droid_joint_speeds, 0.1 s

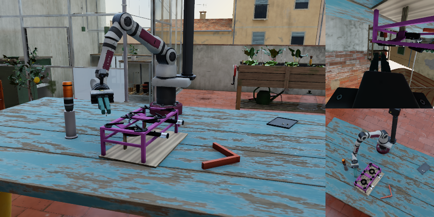R joints 30 55 104 88 82 -3, 537 -70 138, 82 53 -21, -54 84 1, 6. Camera 1343 339 364, -94 -25 -24, -26 97 1

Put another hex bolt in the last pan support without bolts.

[0.00, 0.00, 0.00, 0.00, 0.00, 0.00, 1.00]
